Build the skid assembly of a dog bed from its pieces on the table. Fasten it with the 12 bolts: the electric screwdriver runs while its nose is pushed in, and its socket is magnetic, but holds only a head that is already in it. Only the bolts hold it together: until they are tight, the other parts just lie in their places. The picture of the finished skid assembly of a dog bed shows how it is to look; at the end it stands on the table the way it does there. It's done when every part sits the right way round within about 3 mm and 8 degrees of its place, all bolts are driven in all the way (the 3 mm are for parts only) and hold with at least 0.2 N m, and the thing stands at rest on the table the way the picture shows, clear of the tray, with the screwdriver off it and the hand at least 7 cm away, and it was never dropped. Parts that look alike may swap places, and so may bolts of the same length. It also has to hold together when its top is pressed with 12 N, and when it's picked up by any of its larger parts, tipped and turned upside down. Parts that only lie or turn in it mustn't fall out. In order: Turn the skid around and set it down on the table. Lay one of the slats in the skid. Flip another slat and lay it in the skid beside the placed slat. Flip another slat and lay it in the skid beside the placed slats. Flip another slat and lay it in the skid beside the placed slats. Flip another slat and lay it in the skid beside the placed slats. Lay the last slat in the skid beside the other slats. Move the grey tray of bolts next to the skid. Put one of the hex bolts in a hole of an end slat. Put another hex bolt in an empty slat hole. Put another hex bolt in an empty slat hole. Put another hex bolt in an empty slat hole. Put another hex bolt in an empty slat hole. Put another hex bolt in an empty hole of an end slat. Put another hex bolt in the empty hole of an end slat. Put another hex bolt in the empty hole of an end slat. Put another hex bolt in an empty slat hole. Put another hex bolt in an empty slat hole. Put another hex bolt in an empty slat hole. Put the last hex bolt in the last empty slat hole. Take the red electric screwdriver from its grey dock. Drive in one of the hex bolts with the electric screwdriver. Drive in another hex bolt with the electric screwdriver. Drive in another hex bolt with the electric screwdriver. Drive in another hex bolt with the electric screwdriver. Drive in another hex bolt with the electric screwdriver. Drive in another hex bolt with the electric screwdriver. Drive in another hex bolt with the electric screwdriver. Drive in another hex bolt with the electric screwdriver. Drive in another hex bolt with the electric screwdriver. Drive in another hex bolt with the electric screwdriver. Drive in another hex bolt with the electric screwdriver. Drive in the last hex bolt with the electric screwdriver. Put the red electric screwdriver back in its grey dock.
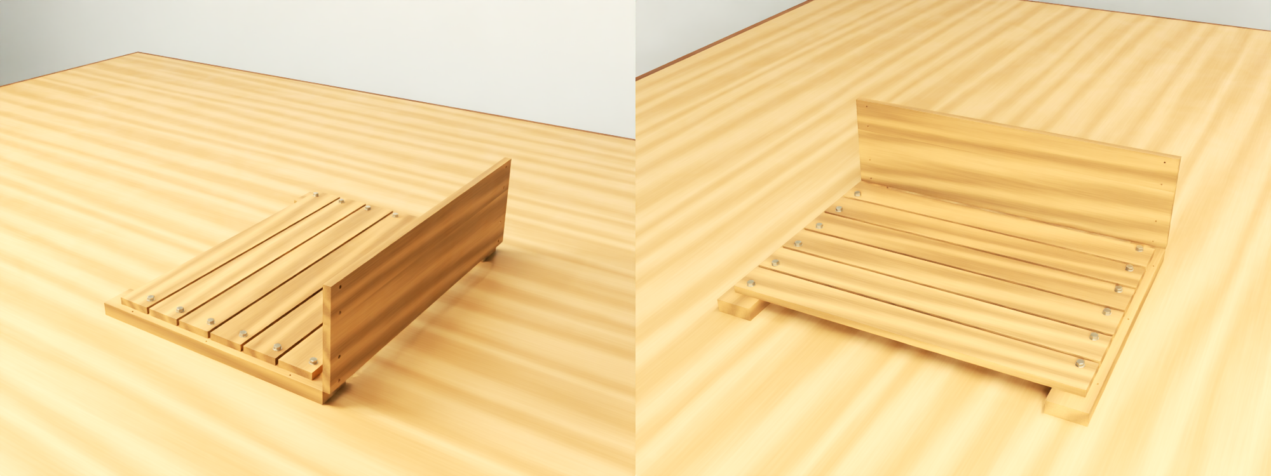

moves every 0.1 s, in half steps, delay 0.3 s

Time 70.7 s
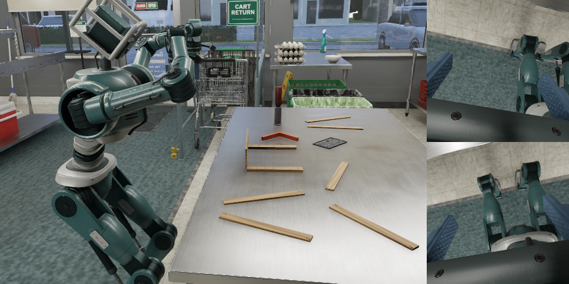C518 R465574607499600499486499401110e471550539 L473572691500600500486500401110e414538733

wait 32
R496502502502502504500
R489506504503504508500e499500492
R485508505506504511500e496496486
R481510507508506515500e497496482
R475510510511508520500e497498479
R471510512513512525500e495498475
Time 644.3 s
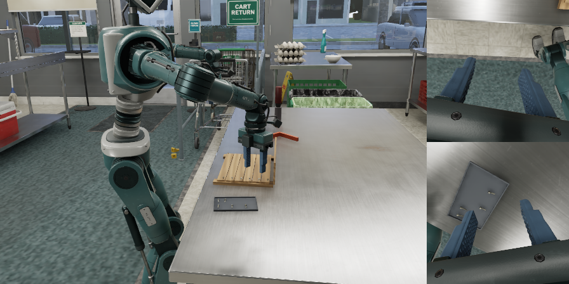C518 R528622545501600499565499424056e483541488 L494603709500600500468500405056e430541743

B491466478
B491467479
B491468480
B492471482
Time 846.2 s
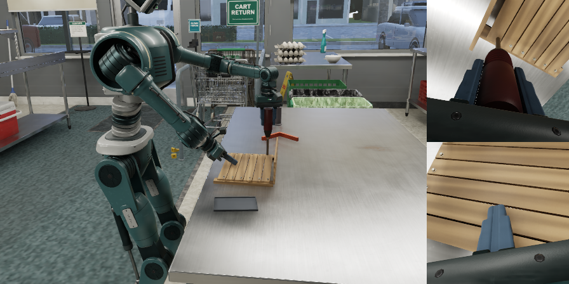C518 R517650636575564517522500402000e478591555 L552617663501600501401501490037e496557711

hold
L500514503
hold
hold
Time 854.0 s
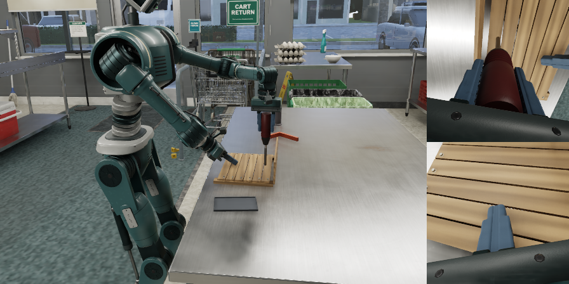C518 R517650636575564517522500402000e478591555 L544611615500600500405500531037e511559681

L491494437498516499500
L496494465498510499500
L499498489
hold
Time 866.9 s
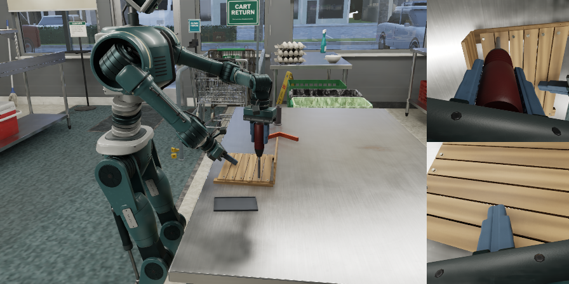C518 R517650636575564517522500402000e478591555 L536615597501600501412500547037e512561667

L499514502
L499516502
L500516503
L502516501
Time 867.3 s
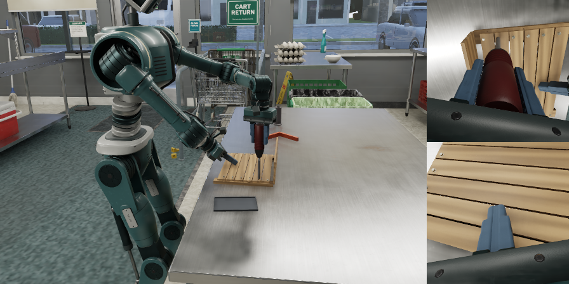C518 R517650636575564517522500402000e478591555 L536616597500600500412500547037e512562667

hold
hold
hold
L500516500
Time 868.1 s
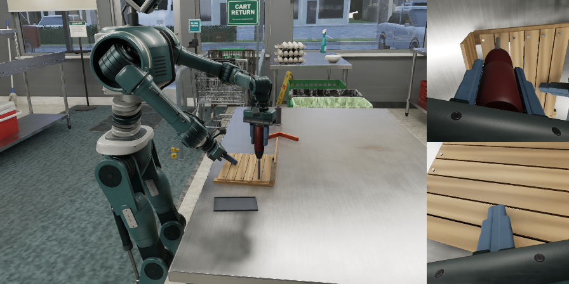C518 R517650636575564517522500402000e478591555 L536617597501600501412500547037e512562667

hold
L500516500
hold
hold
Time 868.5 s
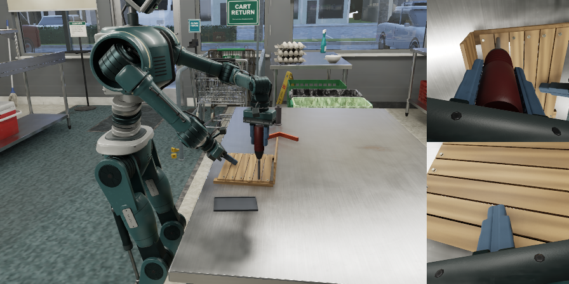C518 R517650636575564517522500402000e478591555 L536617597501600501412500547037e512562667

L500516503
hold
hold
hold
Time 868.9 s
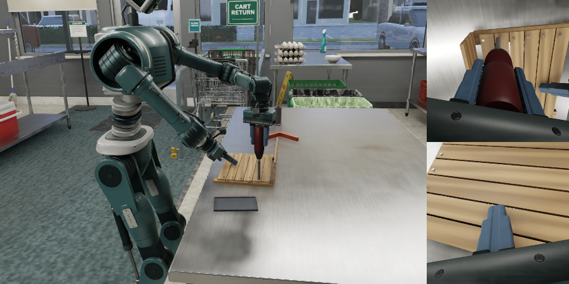C518 R517650636575564517522500402000e478591555 L536617597501600501412500547037e512562667

L500516500
hold
hold
hold
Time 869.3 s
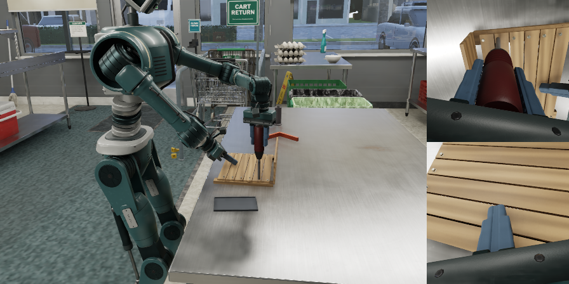C518 R517650636575564517522500402000e478591555 L536617597501600501412500547037e512562667

hold
L500516503
hold
hold
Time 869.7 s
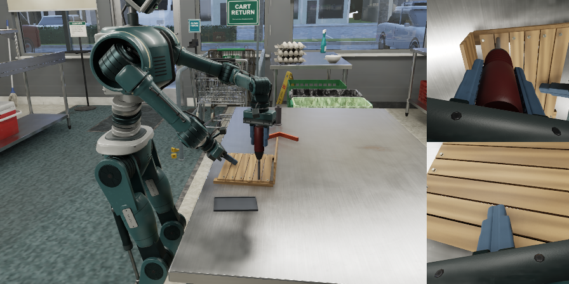C518 R517650636575564517522500402000e478591555 L536617597501600501412500547037e512562667

hold
hold
L500516500
hold
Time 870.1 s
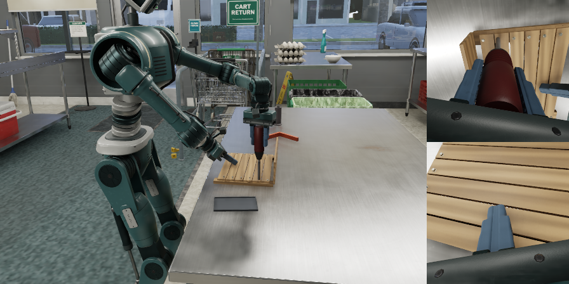C518 R517650636575564517522500402000e478591555 L536618597501600501412500547037e512562667

hold
hold
hold
L502516501
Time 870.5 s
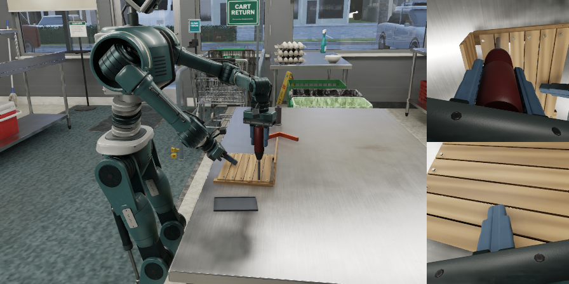C518 R517650636575564517522500402000e478591555 L536618597501600501411500546037e512562667

hold
hold
hold
hold
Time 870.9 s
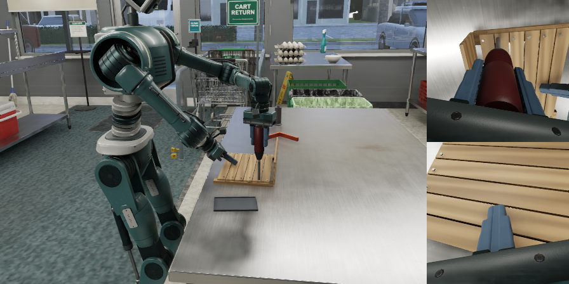C518 R517650636575564517522500402000e478591555 L536618597501600501412500547037e512562667

hold
hold
hold
hold
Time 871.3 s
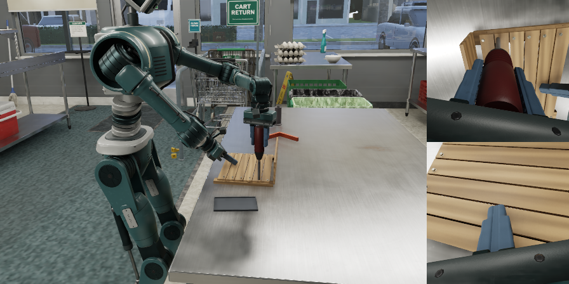C518 R517650636575564517522500402000e478591555 L536618597500600501412500547037e512562667

hold
hold
hold
hold
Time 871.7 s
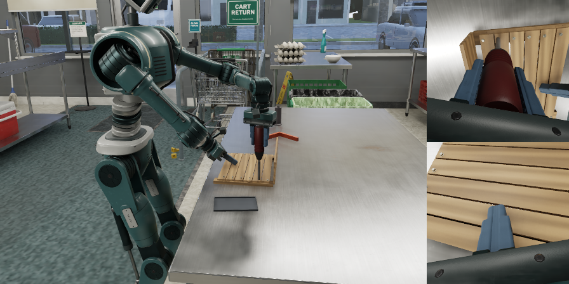C518 R517650636575564517522500402000e478591555 L536618597500600501412500547037e512562667

L500512500
L500496500
L496478502
L479476506
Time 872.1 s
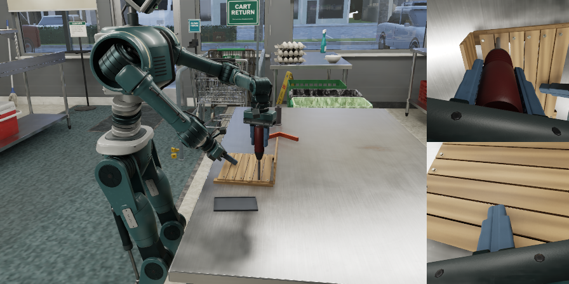C518 R517650636575564517522500402000e478591555 L536618597500600501412500547037e512562667

L462476510
L461492509
L469504505
L483504504
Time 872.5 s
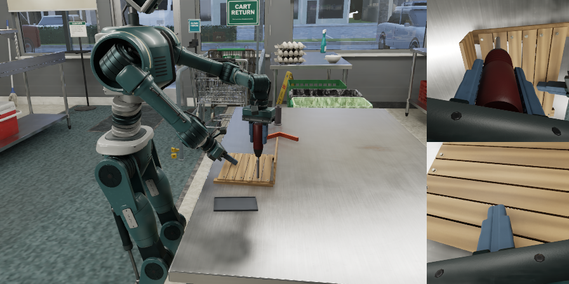C518 R517650636575564517522500402000e478591555 L533614598501600501412500547037e512561670

hold
hold
hold
hold
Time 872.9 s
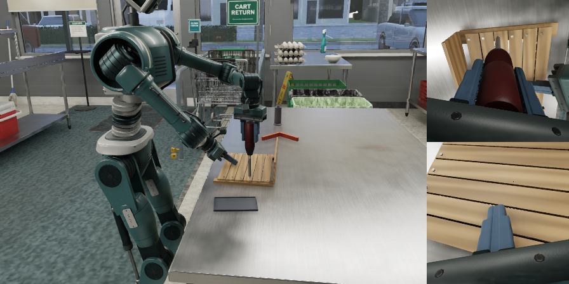C518 R517650636575564517522500402000e478591555 L527614599501600501412500547037e511563671

hold
hold
hold
hold
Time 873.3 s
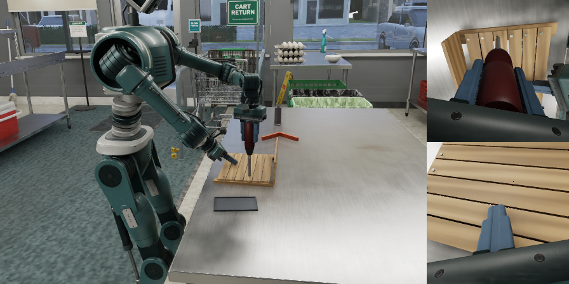C518 R517650636575564517522500402000e478591555 L527614599501600501412500547037e511563671

hold
hold
hold
hold
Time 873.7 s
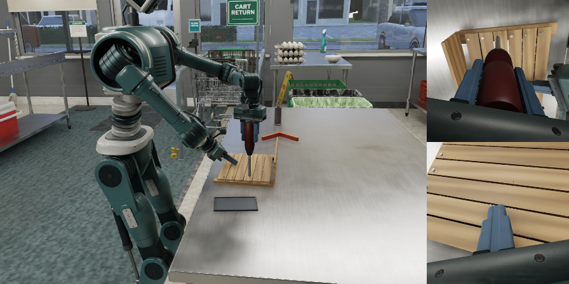C518 R517650636575564517522500402000e478591555 L527614599501600501412500547037e511563671

hold
hold
L501500498
L501500496
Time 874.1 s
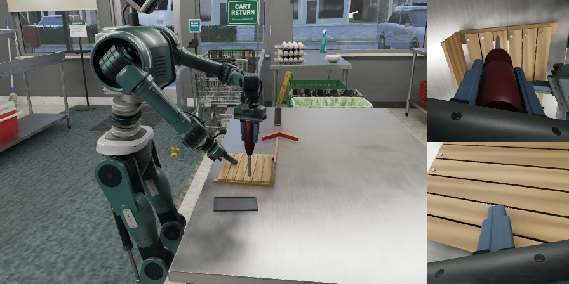C518 R517650636575564517522500402000e478591555 L527614599501600501412500547037e511563671

L500502497
L500504500
L500504500
L500504500
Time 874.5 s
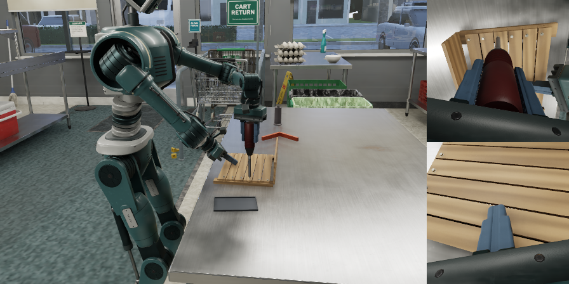C518 R517650636575564517522500402000e478591555 L527614598501600501412500547037e511563671

L500506500
L500504500
L500506500
L500510500
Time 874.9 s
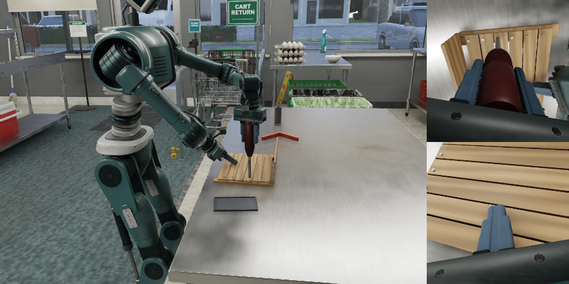C518 R517650636575564517522500402000e478591555 L527615599501600501412501547037e511563671

L500514500
L502516501
L502516501
L502518501
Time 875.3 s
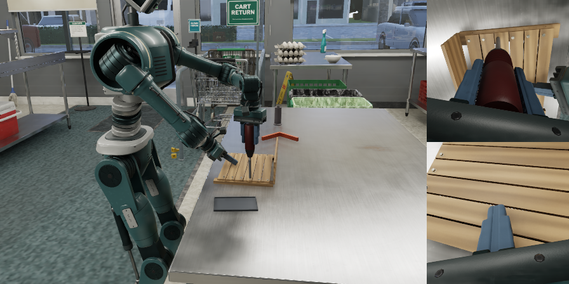C518 R517650636575564517522500402000e478591555 L527616599501600501412501547037e511564670

hold
hold
hold
hold
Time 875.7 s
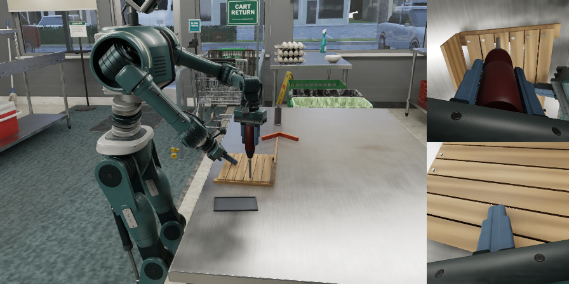C518 R517650636575564517522500402000e478591555 L528617598501600501412500547037e511564670

hold
hold
hold
hold
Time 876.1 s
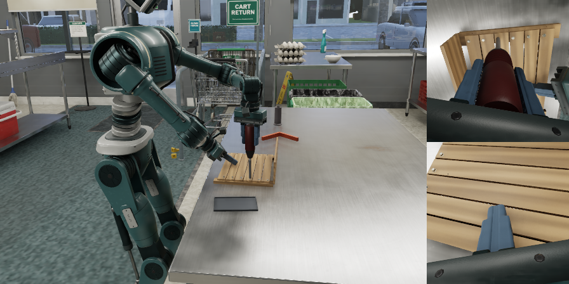C518 R517650636575564517522500402000e478591555 L528617598501600501412500547037e511564670

hold
L502516501
hold
L502516501
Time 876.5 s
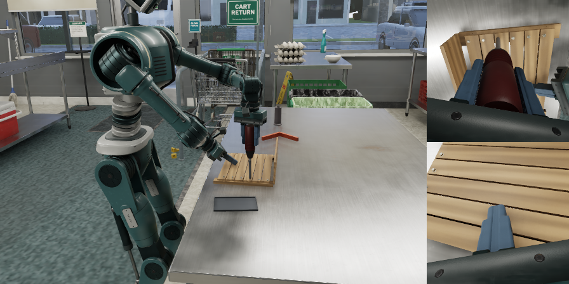C518 R517650636575564517522500402000e478591555 L528617598501600501412500547037e511564670

hold
hold
hold
L499516502
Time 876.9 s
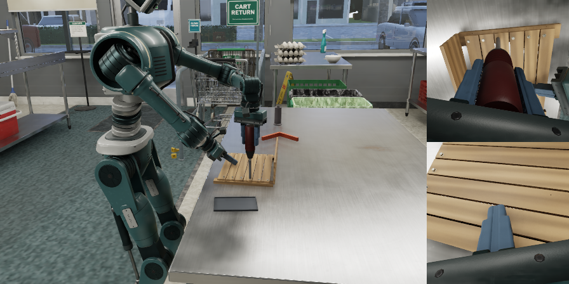C518 R517650636575564517522500402000e478591555 L528617598501600501412500547037e511564670

hold
hold
hold
hold
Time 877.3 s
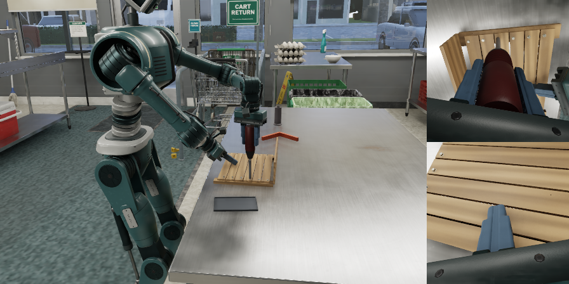C518 R517650636575564517522500402000e478591555 L528617598501600501412500547037e511564670

L502516501
hold
hold
hold
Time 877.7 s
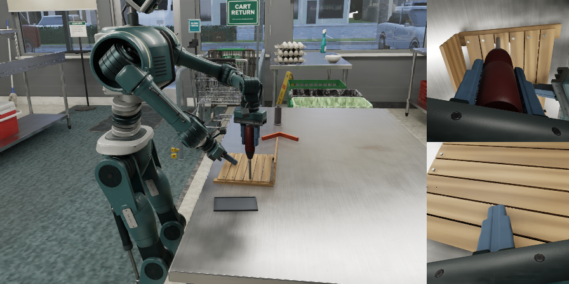C518 R517650636575564517522500402000e478591555 L528617599501600501412500547037e511564670

hold
hold
L499516502
hold
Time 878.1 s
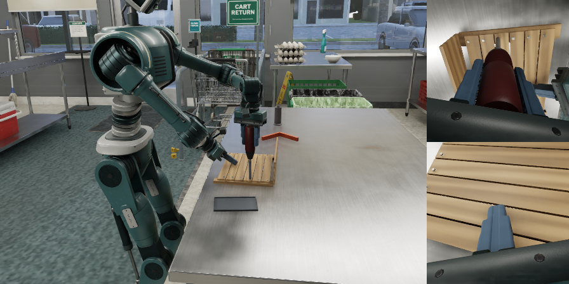C518 R517650636575564517522500402000e478591555 L528618599501600501412500547037e511564670

hold
hold
hold
hold
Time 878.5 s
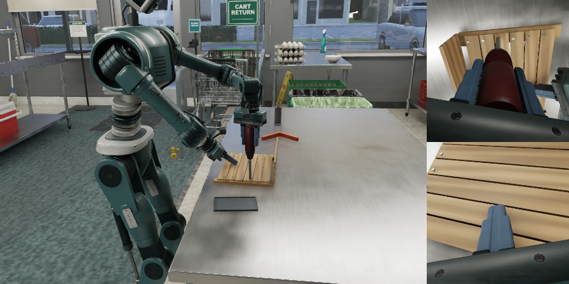C518 R517650636575564517522500402000e478591555 L528618599501600501412501547037e511564670

L500516500
hold
hold
hold
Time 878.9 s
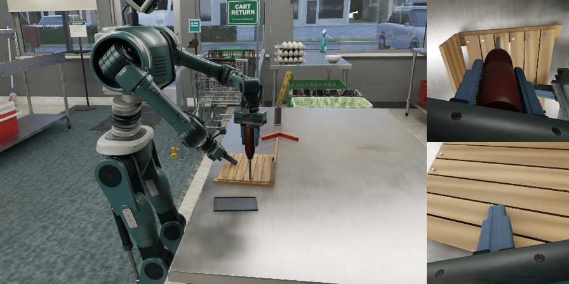C518 R517650636575564517522500402000e478591555 L528618599501600501412500547037e511564670

hold
hold
hold
hold
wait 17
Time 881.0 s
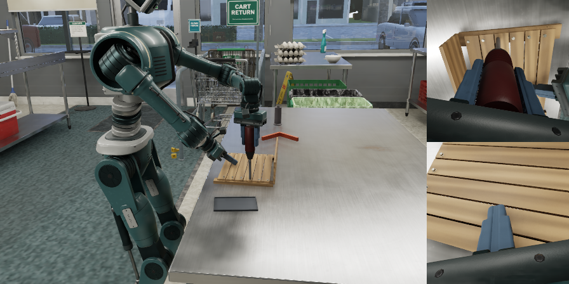C518 R517650636575564517522500402000e478591555 L528618599501600501412500547037e511564670

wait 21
L499512502
L500498500
L496482502e506488505
L480474504
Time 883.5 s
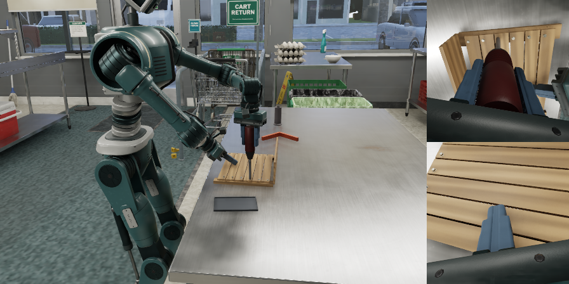C518 R517650636575564517522500402000e478591555 L528618599501600501412500547037e511564670

L465474507
L465488510
L474502509
L486506504
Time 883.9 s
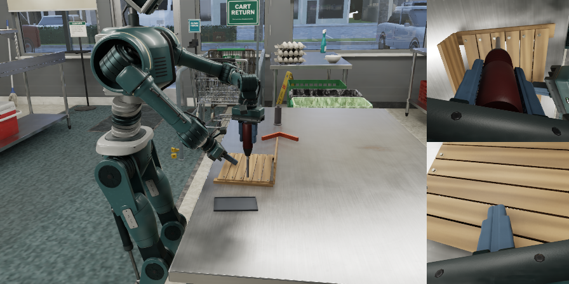C518 R517650636575564517522500402000e478592555 L523613599501600501412500547037e512563672

L496502502
hold
hold
hold
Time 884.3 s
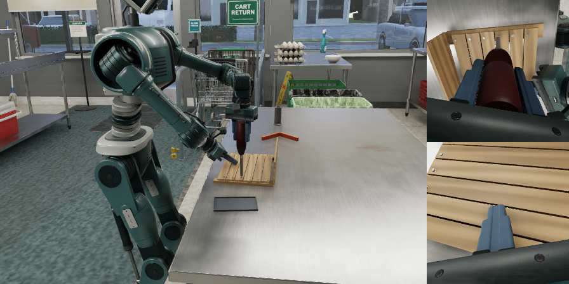C518 R517650636575564517522500402000e478592555 L520614601500600501412500547037e511564674

hold
hold
hold
hold
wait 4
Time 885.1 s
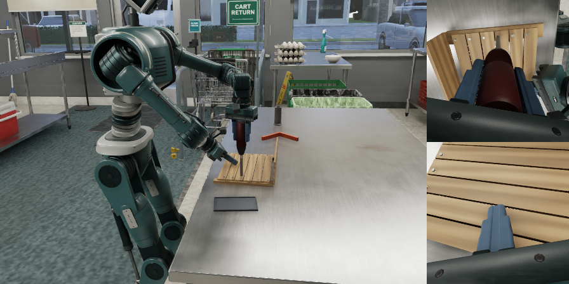C518 R517650636575564517522500402000e478592555 L520614601501600501412500547037e511564674

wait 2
L500498497
L498500496
L500502497
L500504500
L502504501
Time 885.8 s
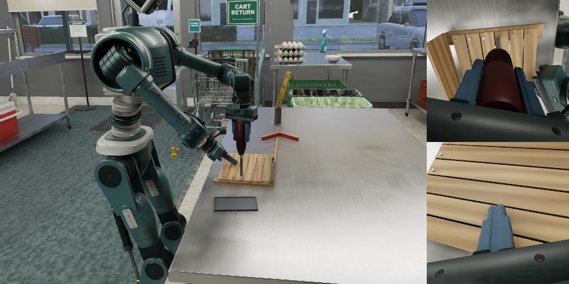C518 R517650636575564517522500402000e478592555 L519614600501600501412500547037e511564673

L502504501
L502504501
L500506500
L500506500
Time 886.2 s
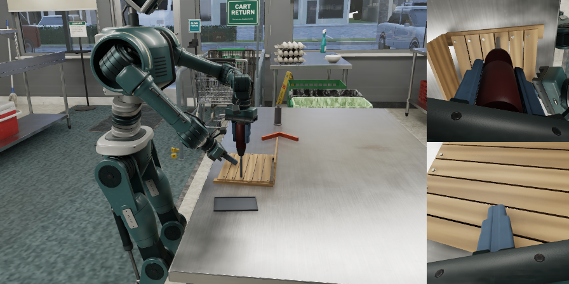C518 R517650636575564517522500402000e478592555 L519615600501600501412500547037e511564673

L500510500
L500514500
L500516500
L500516500
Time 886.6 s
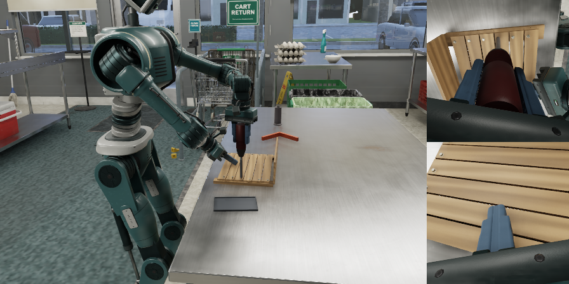C518 R517650636575564517522500402000e478592555 L519616600501600501412500547037e511565673

L500516500
hold
hold
hold
